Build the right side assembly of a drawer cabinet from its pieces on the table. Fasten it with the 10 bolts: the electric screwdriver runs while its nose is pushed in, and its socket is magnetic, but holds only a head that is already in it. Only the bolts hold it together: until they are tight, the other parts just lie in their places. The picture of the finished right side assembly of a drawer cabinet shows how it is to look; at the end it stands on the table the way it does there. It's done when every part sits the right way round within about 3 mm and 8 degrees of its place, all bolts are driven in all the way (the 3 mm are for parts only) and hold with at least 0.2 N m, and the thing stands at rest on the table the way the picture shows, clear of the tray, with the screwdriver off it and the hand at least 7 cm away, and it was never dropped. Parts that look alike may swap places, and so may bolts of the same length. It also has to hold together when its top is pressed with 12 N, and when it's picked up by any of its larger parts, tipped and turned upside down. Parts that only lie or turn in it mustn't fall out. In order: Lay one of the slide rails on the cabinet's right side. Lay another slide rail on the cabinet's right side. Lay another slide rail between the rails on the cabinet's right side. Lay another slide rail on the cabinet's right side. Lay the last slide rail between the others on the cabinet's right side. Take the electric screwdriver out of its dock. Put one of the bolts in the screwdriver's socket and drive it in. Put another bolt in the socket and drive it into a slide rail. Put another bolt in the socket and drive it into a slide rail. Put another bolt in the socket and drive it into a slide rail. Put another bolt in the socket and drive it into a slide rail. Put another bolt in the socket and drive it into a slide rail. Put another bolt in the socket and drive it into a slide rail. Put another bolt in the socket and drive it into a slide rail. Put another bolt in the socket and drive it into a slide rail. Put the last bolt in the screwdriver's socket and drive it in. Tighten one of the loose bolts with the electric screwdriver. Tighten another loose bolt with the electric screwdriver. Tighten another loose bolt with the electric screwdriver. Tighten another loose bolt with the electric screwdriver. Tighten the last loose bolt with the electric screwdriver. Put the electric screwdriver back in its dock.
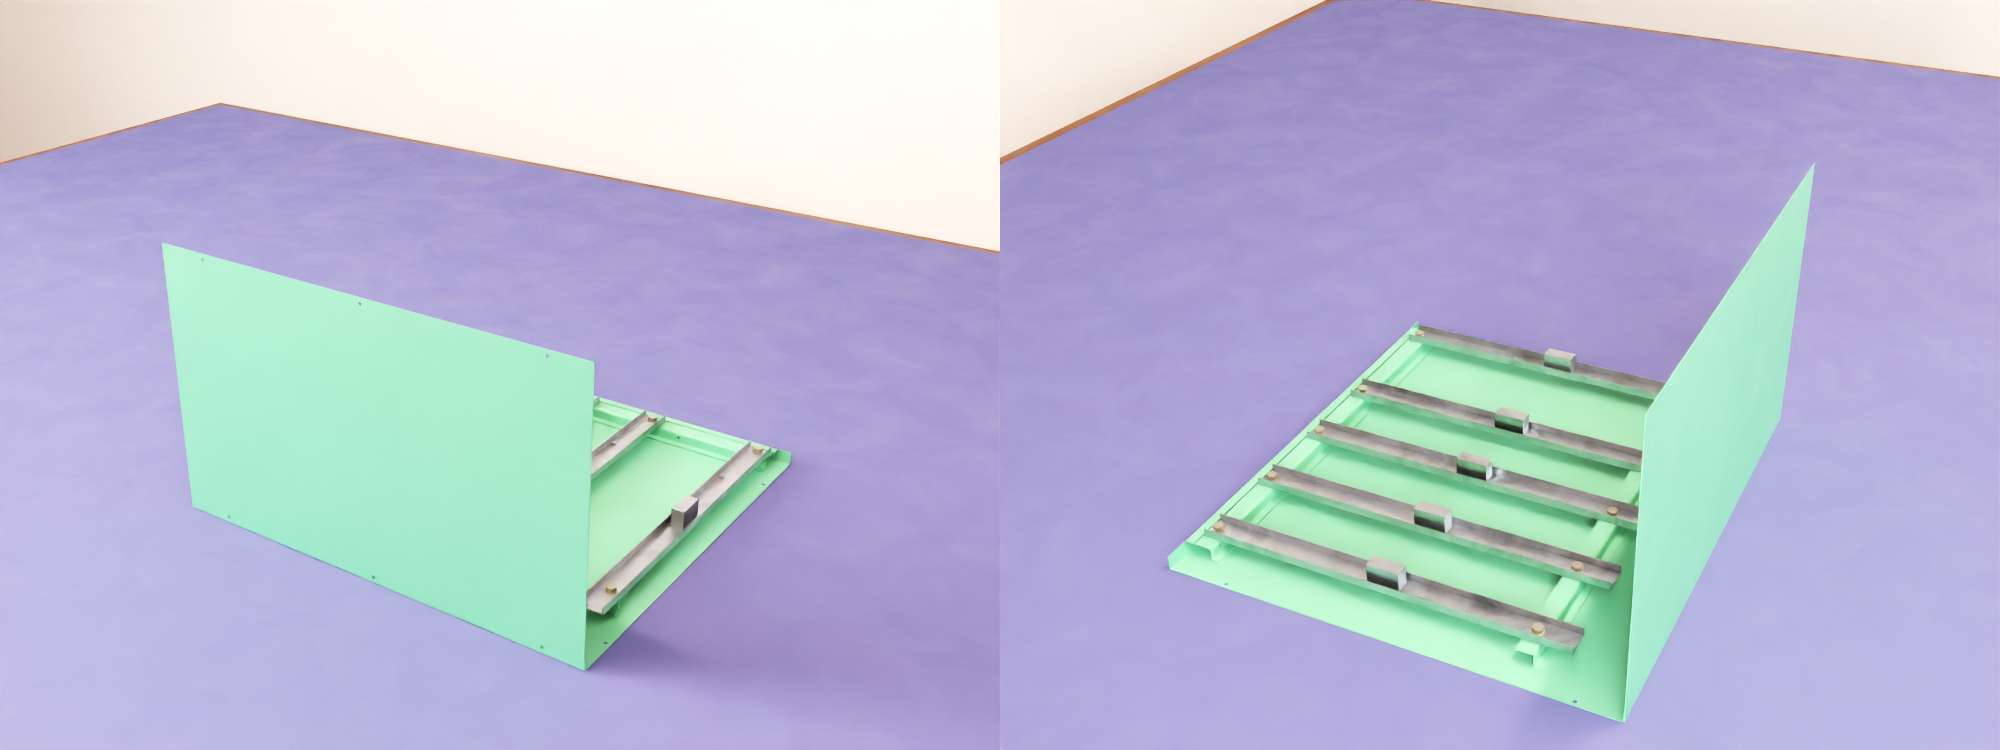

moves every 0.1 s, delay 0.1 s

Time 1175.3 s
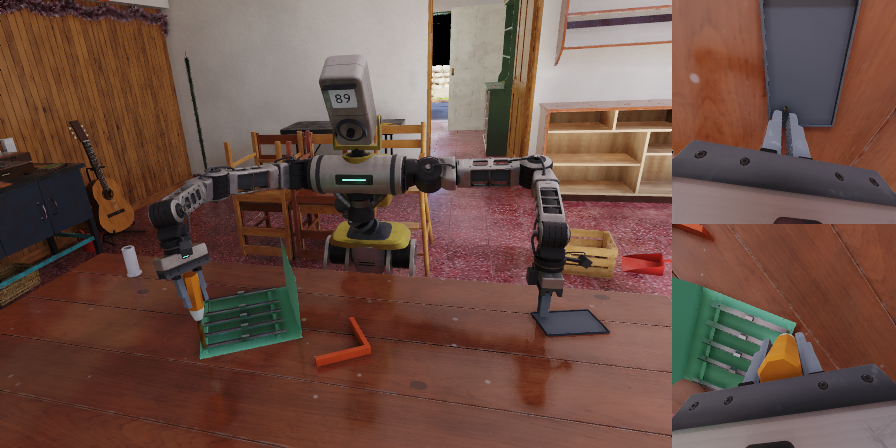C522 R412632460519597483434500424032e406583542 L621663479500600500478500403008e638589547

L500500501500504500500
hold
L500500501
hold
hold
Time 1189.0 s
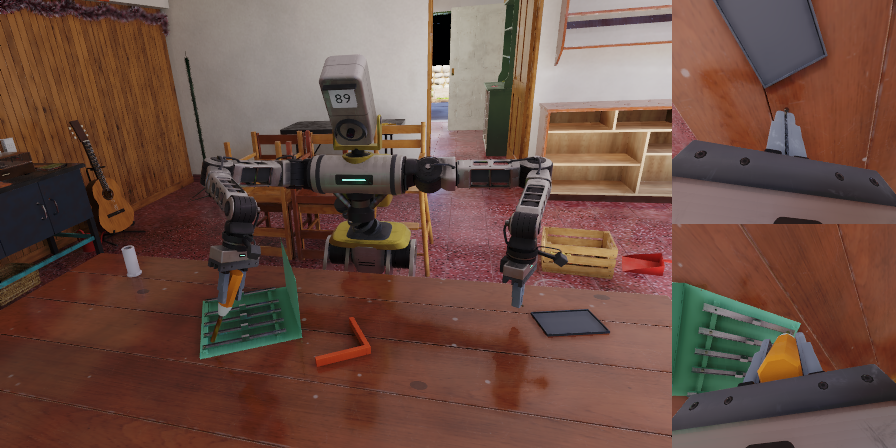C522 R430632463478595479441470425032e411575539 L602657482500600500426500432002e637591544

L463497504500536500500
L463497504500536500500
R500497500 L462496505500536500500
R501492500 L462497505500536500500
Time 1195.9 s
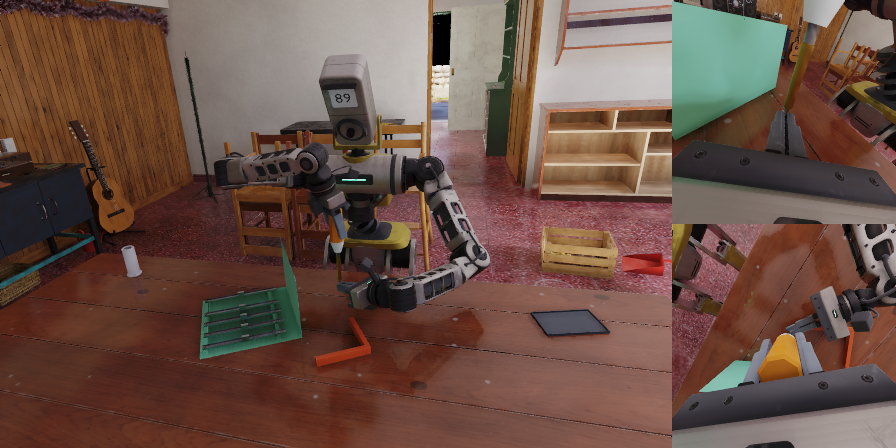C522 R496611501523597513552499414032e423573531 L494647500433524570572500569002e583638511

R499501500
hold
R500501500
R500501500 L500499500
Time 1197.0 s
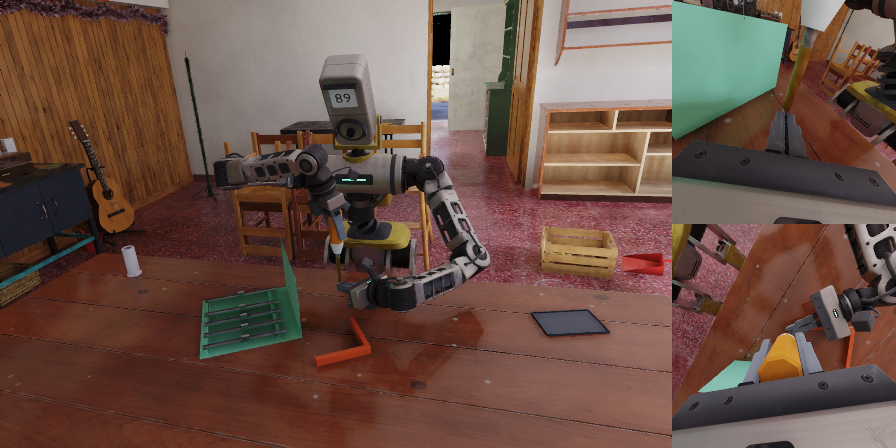C522 R496611501523597513552499414032e423573531 L494647500433524570572500569002e583638510

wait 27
R501500501
hold
hold
hold
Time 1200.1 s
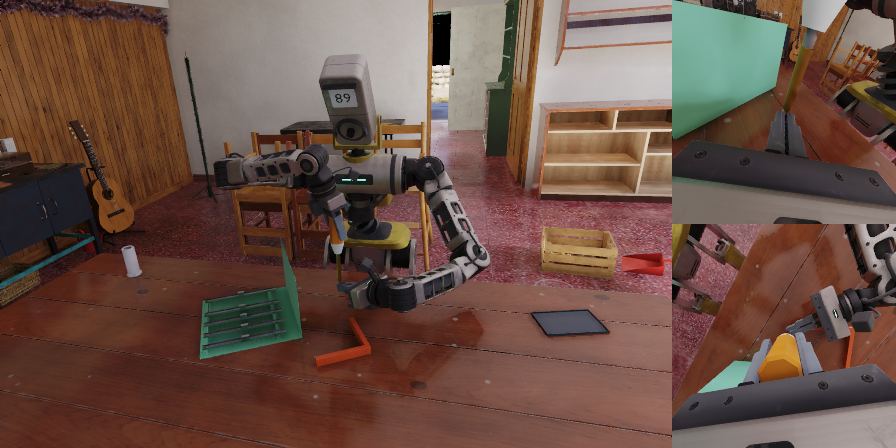C522 R496611501522597512552499414032e423573531 L494647500433524570572500569002e584638510

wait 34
R500501500
R500503500
R500505500
R499506500
R500505500
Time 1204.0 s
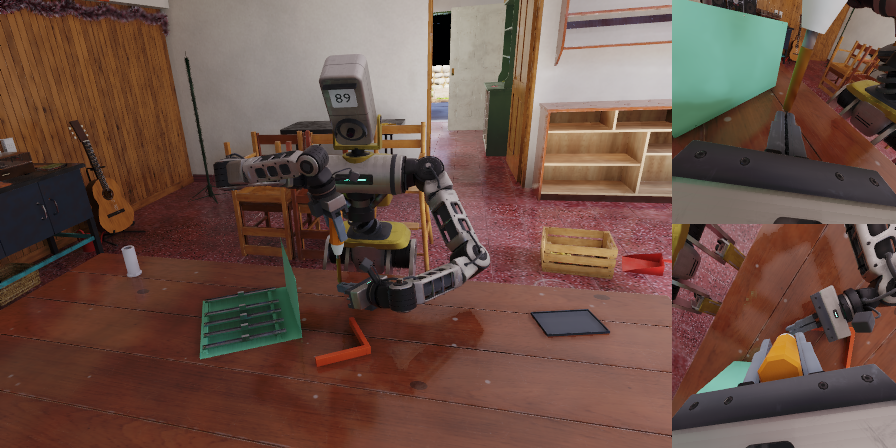C522 R496612501523597513552499414032e423574531 L494648500433525570572499569002e584638511

R500504500
R501504499
hold
R500502500
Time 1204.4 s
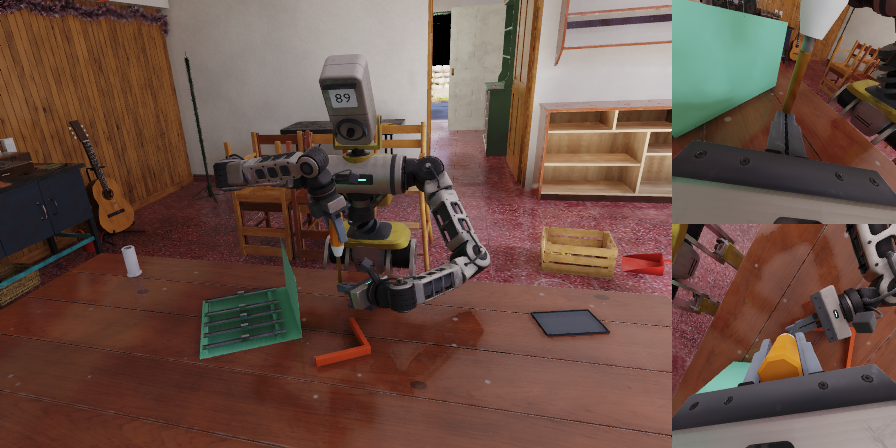C522 R496613501523597513552499414032e423574531 L494648500433525570572500569002e584638510

R500498500
R499496500
hold
R500499501
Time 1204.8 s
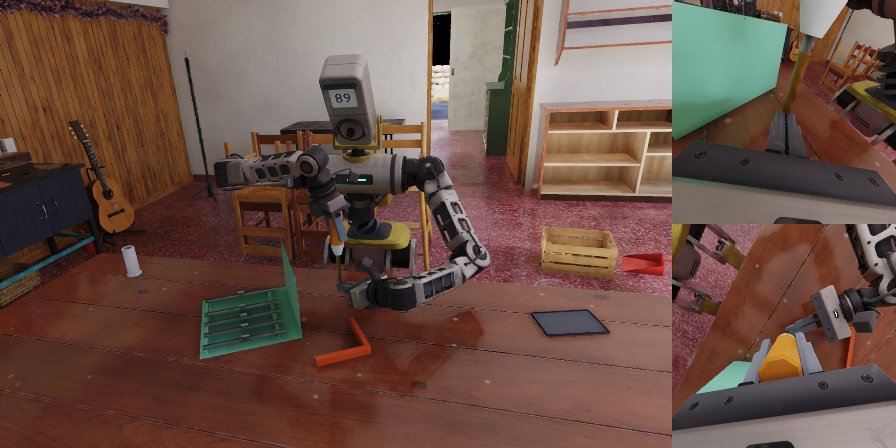C522 R496612501523597513552499414032e423574531 L494647500433524570572500569002e583638510

hold
hold
R500499500
hold
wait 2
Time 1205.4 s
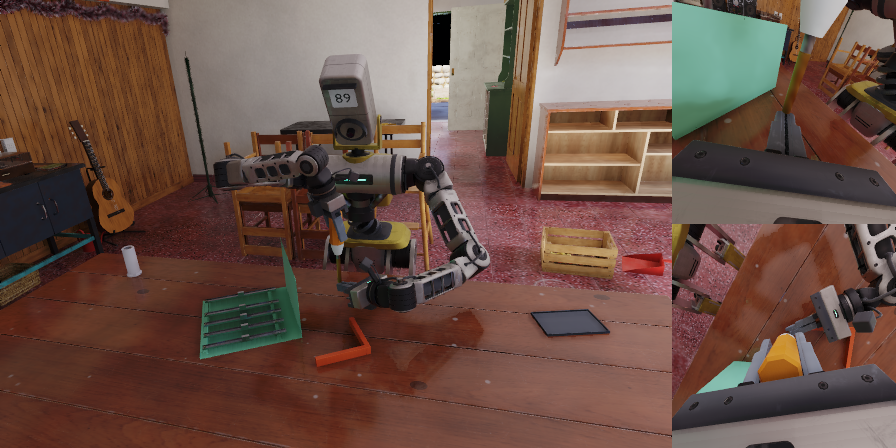C522 R496612501523597513552499414032e423574531 L494647500433524570572500569002e583638510

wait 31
R499502500
R499505500
R499506500
R500506500
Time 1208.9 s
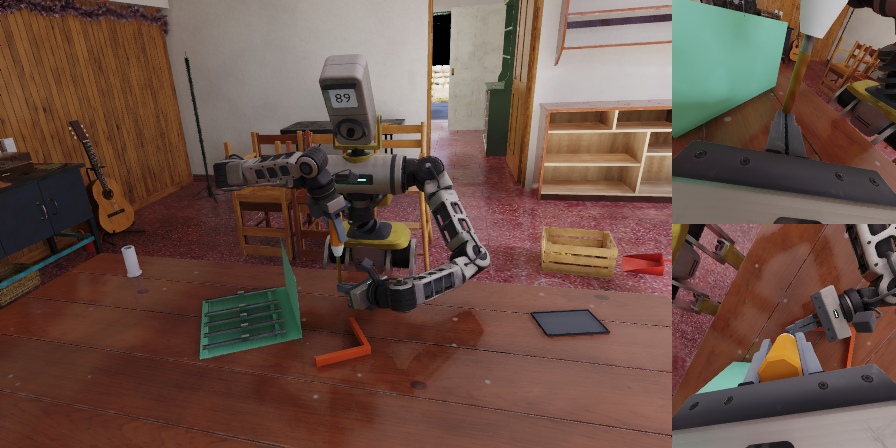C522 R496613501523596513552499414032e423574531 L494648500433525570572499569002e584638511

R500505500
hold
hold
R500503500
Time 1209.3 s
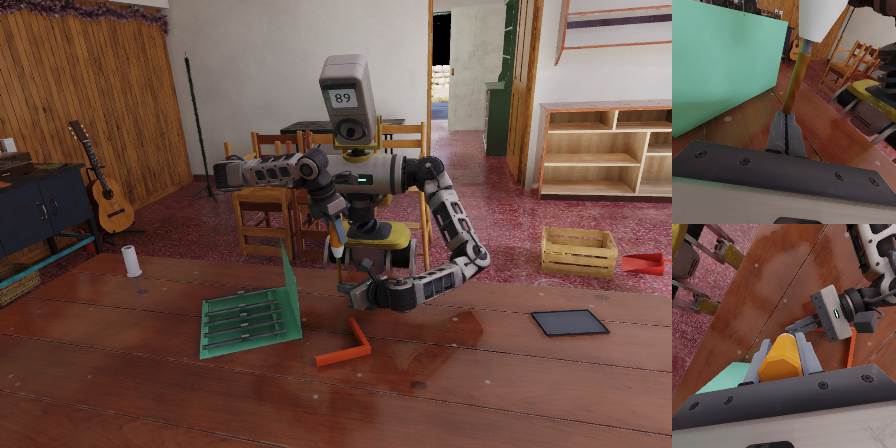C522 R496614501523596513552499414032e423574531 L494648500433525570572500569002e584638510

R501499500
R501495500
R500496500
R500498500
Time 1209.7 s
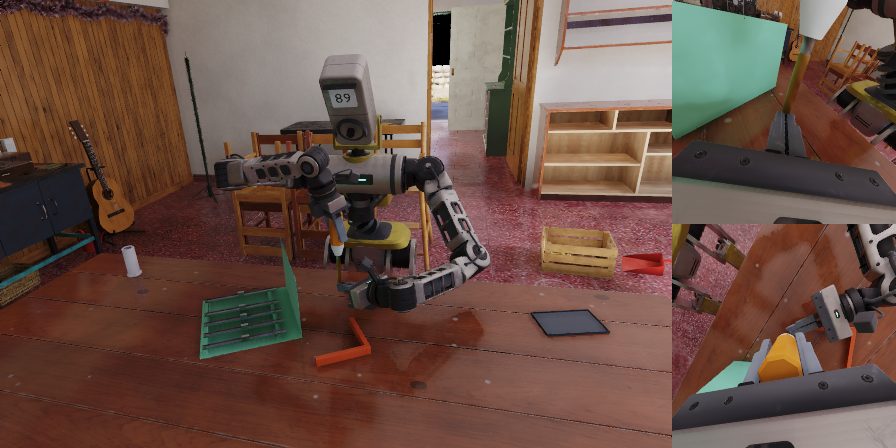C522 R496612501522597513552500414032e423574531 L494647500433524570572500569002e584638510

hold
hold
hold
R500498500
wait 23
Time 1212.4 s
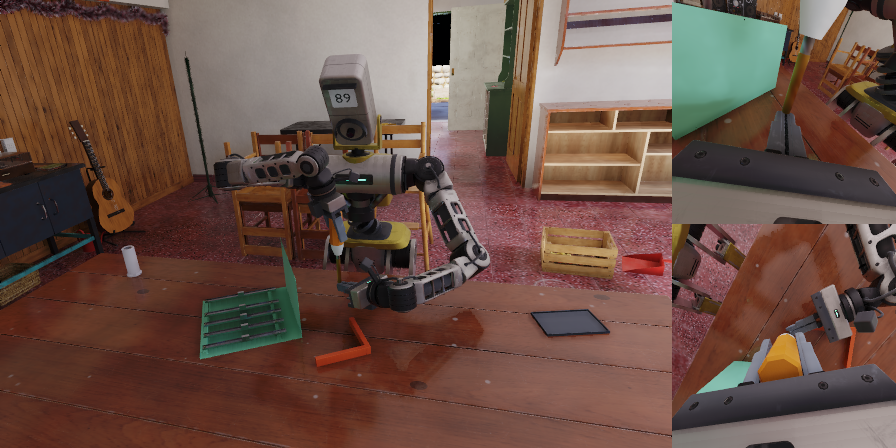C522 R496612501522597513552500414032e423574531 L494647500433524570572500569002e583638510

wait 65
L500502500500500500514
L500502500500500500512
L500501501
hold
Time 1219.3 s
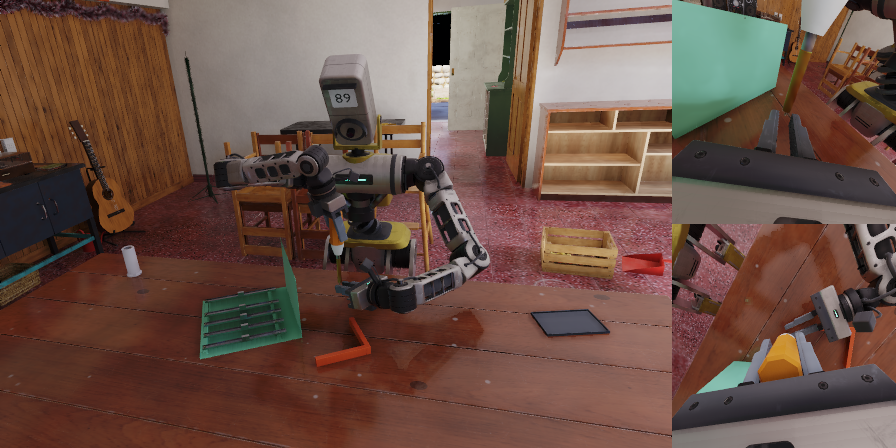C522 R496612501523597513552499414032e423574531 L494648500433524570572500569014e583638511

hold
R500496500 L502499497
R500490500 L505498495
R502483493500502500500 L507497493498500498500
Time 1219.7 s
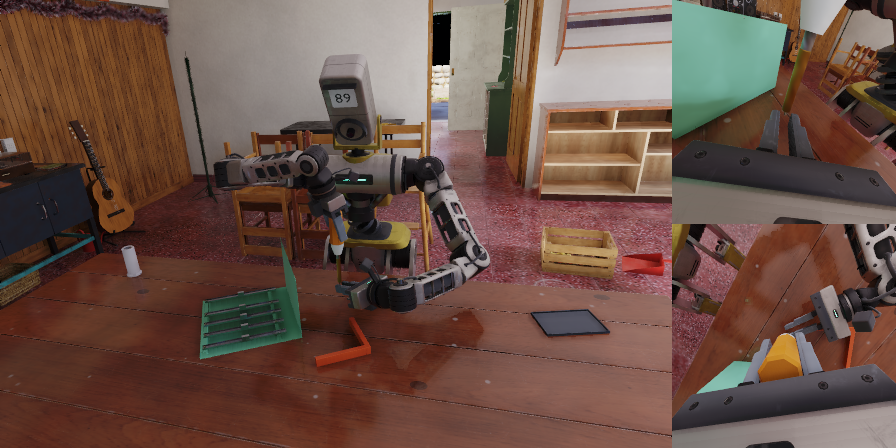C522 R496612501523597513552499414032e423573531 L494647499433524570572500569014e584638511

R505477483500505500500 L509496493495501495504
R508476470500509500500 L515494490490503491500
R511480460500513500500 L524493486485504486509
R511485453500516500500 L532491481481505483500
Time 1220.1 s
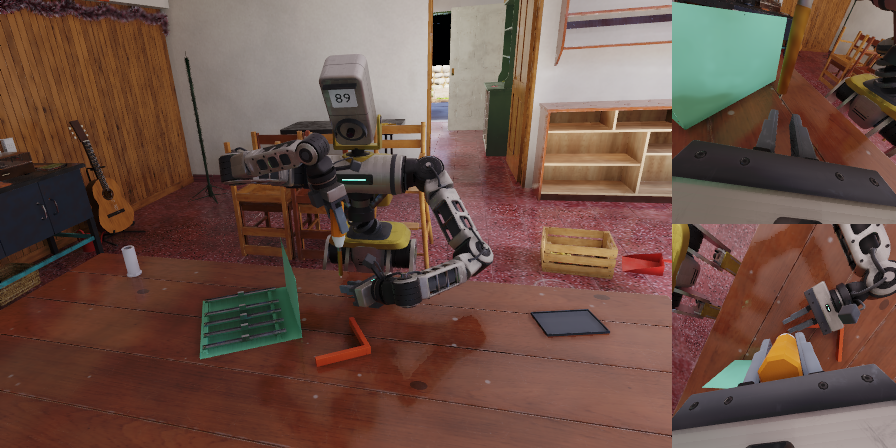C522 R498603494524596511545500411032e429569530 L499646496436534569574500568018e585634508

R509489451499517500500 L538489479480506483506
R504493453499516500500 L539489479481505484500
R498496456499514500500 L536490481482504486500
R494498460499513501500 L534491482483504487507e513473495
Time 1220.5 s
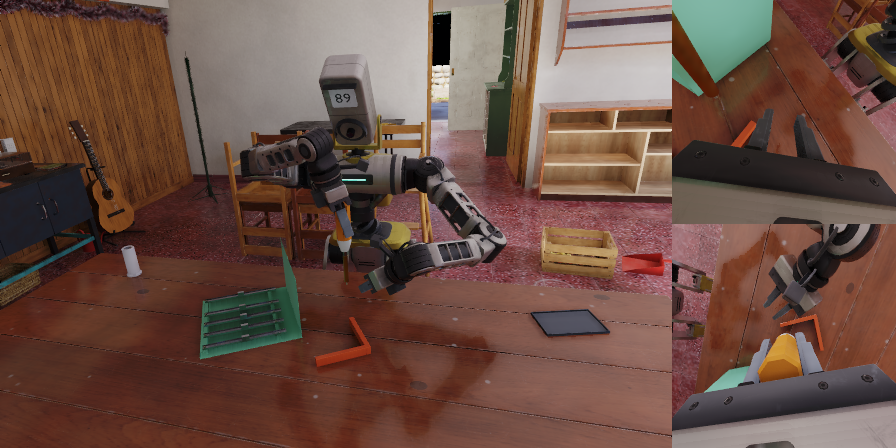C522 R501598471526596506521500402032e449566525 L516641486456569557579500562030e593618502

R485502466499514501500 L533491482484505487500e514470496
R478506471499514500500 L534491482483504487500e516467498
R472509479500513500500 L532491482483504488503
R472509491500511501500 L529491484485504490500e514475502
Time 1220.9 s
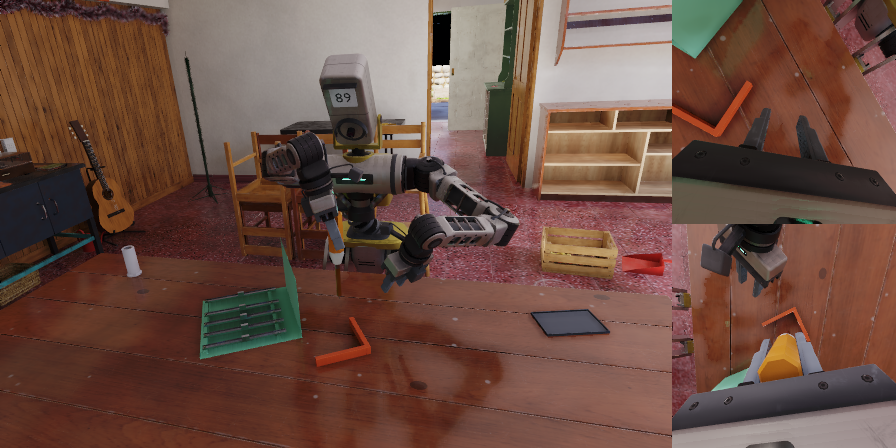C522 R494600458526596500501500400032e458568524 L530637478474588539582500557040e600606502

R471509499500511501500 L527492486486503490500e514475503
R468510504500512500500 L526491486485504490500
R463513511500514500500 L527492485482505489500
R460517517500516500500 L524493486482504489500
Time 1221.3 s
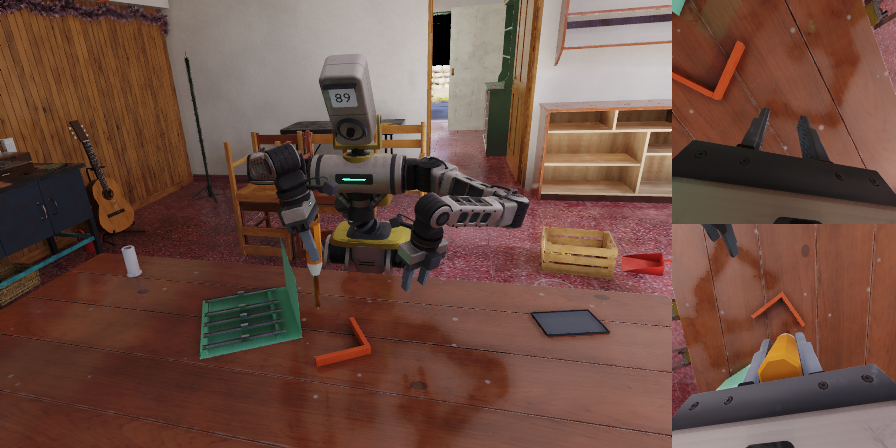C522 R481604457525597495483499401032e438570526 L542633472489598519585500552040e605598503

R460519522500516499500 L517494489486503491500
R463521524501516499500 L510496493491502495500
R465523524501516500500 L505498497
R471525521501513501500 L502500500499500499500
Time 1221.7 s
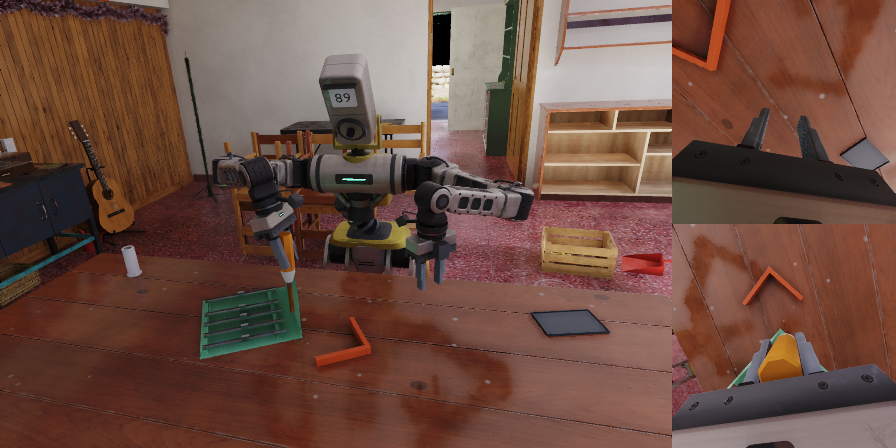C522 R464614467524596489460499409032e414574537 L549631468500600500587500549040e608596505

R480525515501509500500
R489523509501505500500
R496515504500502500500
R499508501
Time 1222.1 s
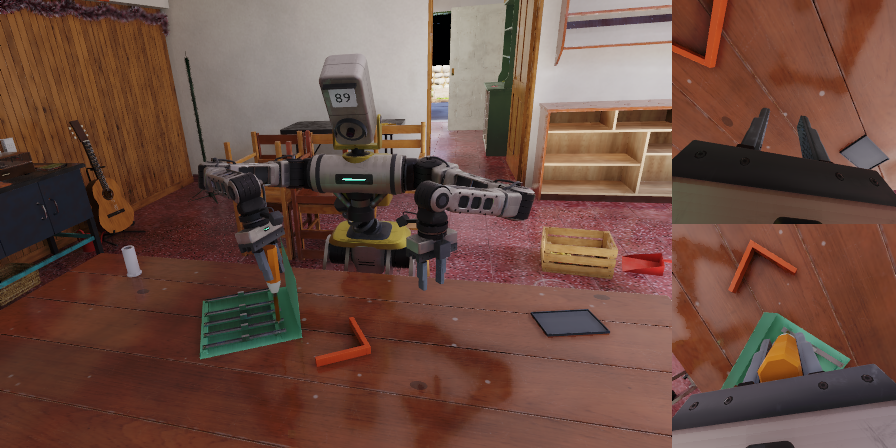C522 R456624472522597487449500414032e407578542 L549631468501600500587499549040e608596505

R500504501
hold
R500499500
hold
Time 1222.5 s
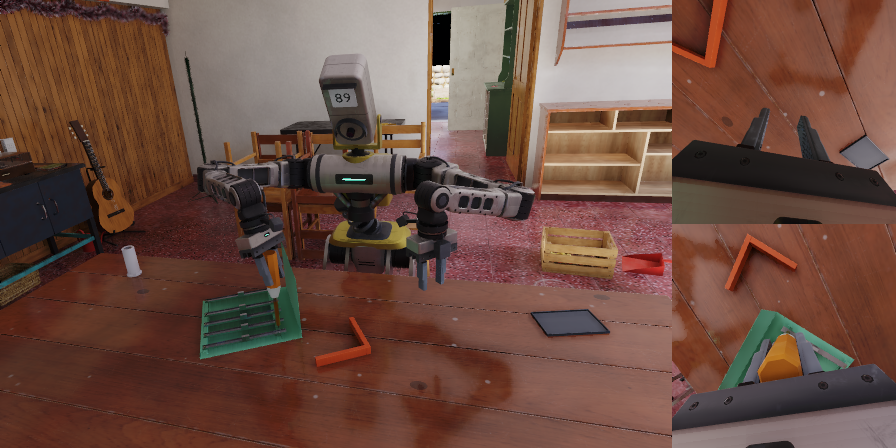C522 R456626472522597486449500414032e407579542 L549631468501600500587499549040e608596505

hold
hold
hold
hold
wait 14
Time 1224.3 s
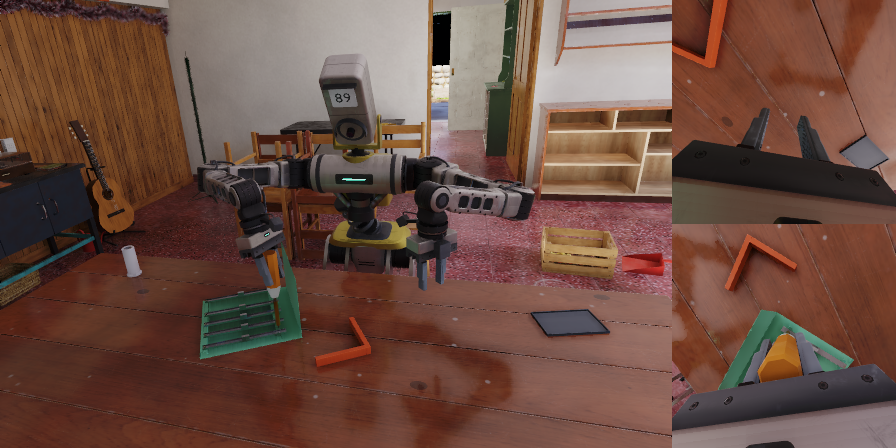C522 R456626472522597486449500414032e407578542 L549631468501600500587499549040e608596505

hold
hold
hold
hold
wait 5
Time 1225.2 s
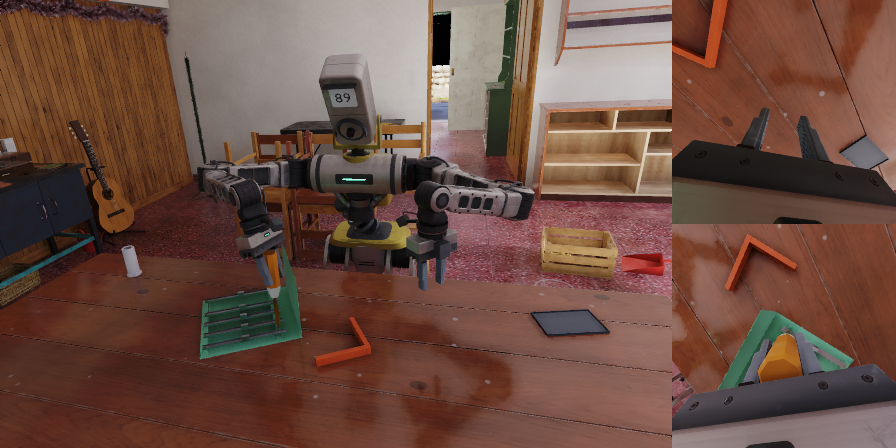C522 R456626472522597486449500414032e407578542 L549631468501600500587499549040e608596505

hold
hold
hold
hold
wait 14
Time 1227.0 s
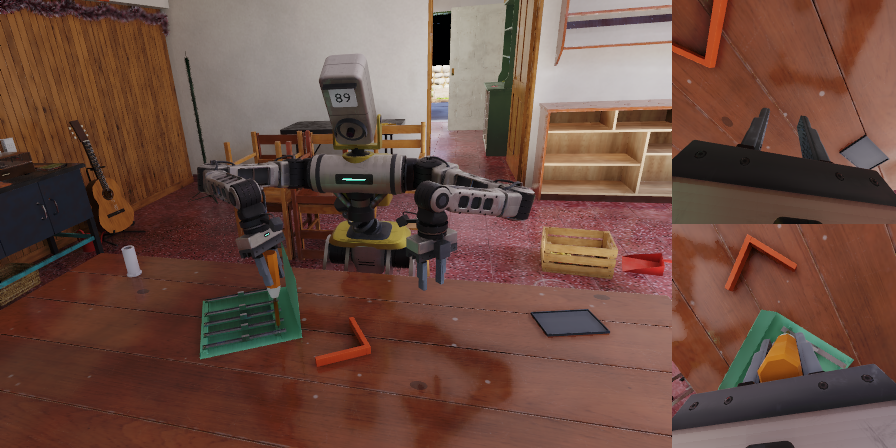C522 R456626472522597486449500414032e407578542 L549631468501600500587499549040e608596505

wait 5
R499501500
R499503500
R499504500
hold
R500500501
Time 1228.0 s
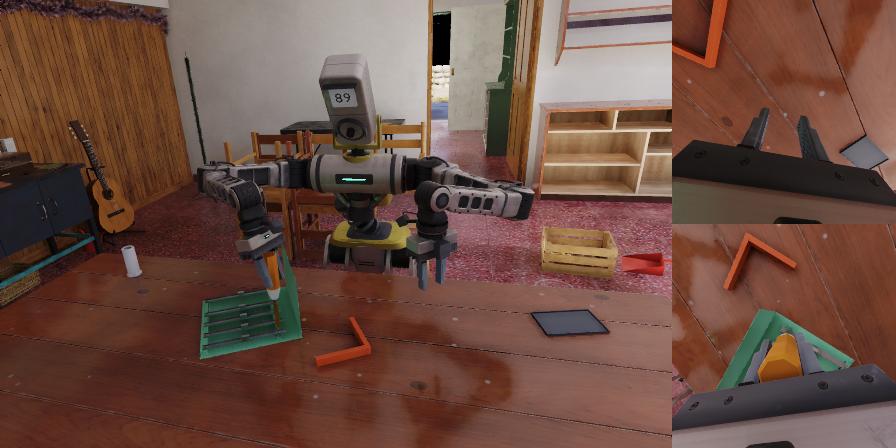C522 R456627472522597486449500414032e407579542 L549631468501600500587499549040e608596505

hold
hold
hold
hold
R500499500
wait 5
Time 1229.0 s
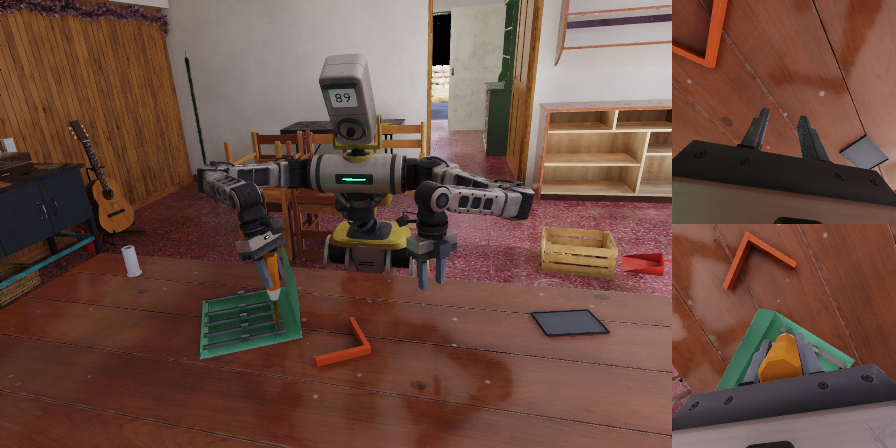C522 R456628473522597486449500414032e407579542 L549631468501600500587499549040e608596505

R500500500
R500501500
R499502500
hold
R499501500
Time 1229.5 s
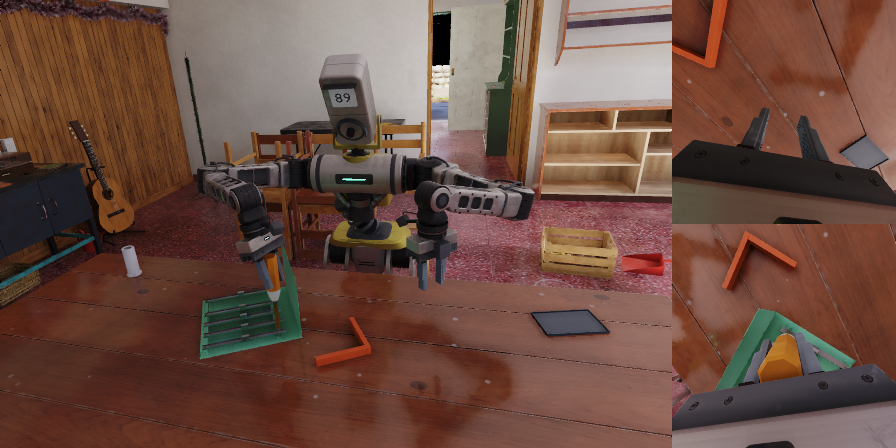C522 R456629472522597486449500414032e407580542 L549631468501600500587499549040e608596505

R500501500
R500501500
R500501501
R500501501
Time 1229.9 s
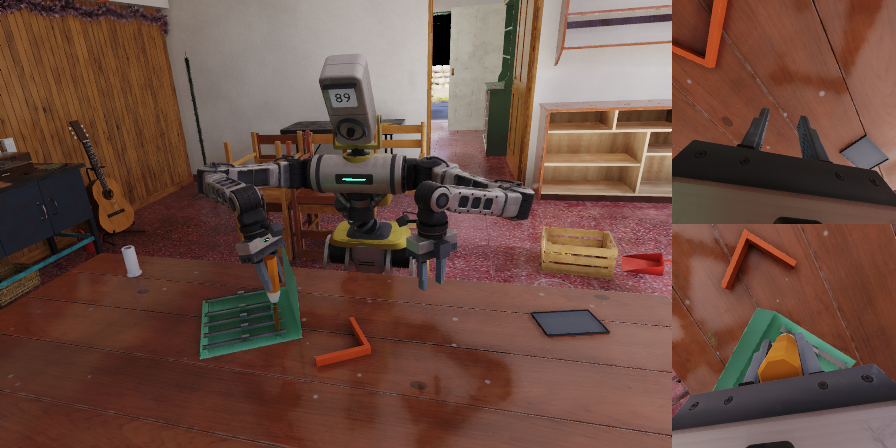C522 R456629472522597486449500414032e406580542 L549631468501600500587499549040e608596505

hold
R500500500
R500501500
R500501500
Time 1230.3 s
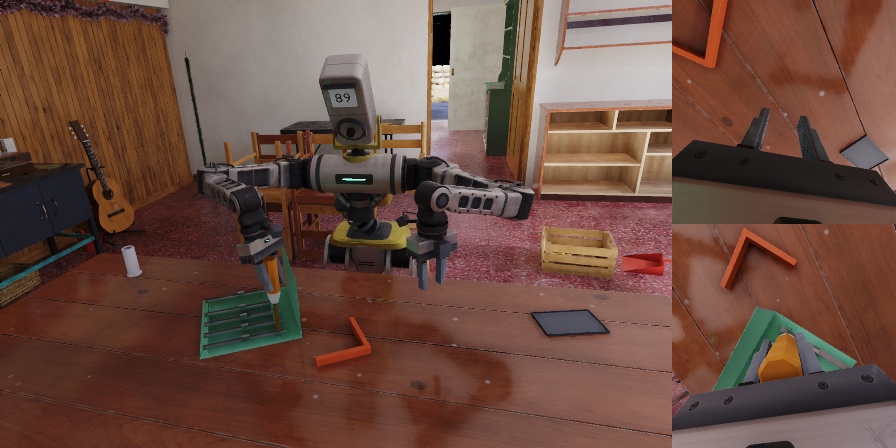C522 R456630473522597486449500414032e406580542 L549631468501600500587499549040e608596505

R500501500
R500501500
R500501500
R499501500
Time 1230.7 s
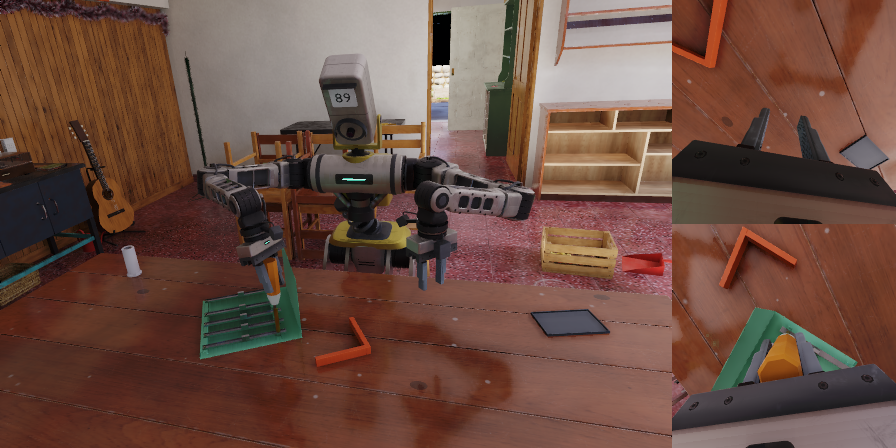C522 R456631472522597486449500414032e406581542 L549631468501600500587499549040e608596505

R499502500
hold
R500499500
hold
hold
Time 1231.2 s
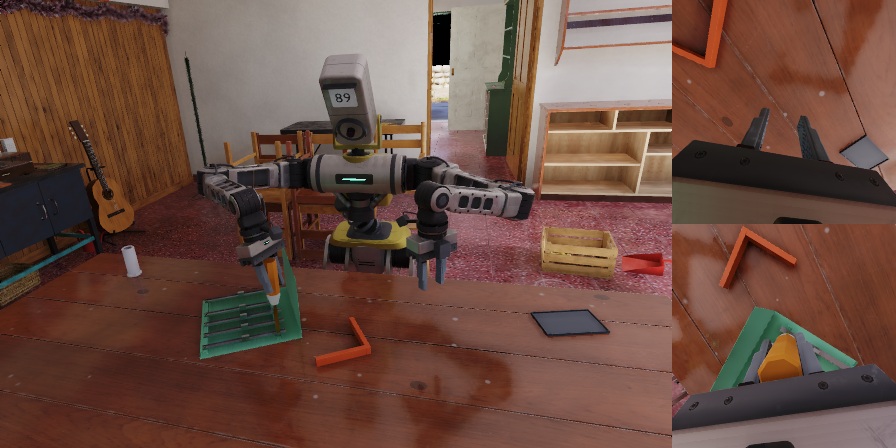C522 R456631473523596487449500414032e406581542 L549632468501600500587499549040e608596505

hold
hold
hold
hold
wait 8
